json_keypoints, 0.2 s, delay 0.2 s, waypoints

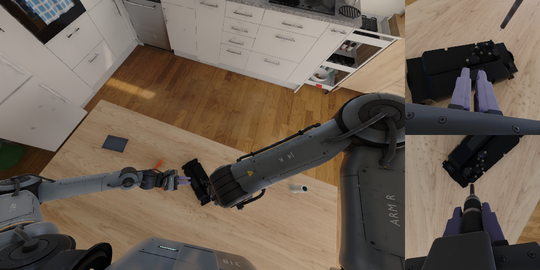R 227 -54 242, 1 2 -100, 99 17 1, 30. L 246 97 110, 15 -76 -64, -97 -25 7, 12. Base. Head 10 68. Camera 216 10 866, 37 7 -93, 18 -98 0
{"right": {"points": [225.1, -56.3, 361.5, 201.8, -58.6, 241.2, 251.4, -50.2, 241.9]}, "left": {"points": [228.1, 187.3, 186.1, 230.3, 92.6, 110.7, 261.3, 100.5, 108.5]}, "base": [0.0, 0.0, 0.000], "head": [0.176, 1.185]}

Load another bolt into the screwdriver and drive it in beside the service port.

{"right": {"points": [223.1, -59.4, 336.6, 214.2, -58.2, 216.5, 235.0, -54.7, 216.8]}, "left": {"points": [262.8, 265.5, 193.1, 260.6, 182.7, 104.7, 290.9, 192.1, 101.0]}, "base": [0.0, -0.1, 0.000], "head": [0.179, 1.186]}
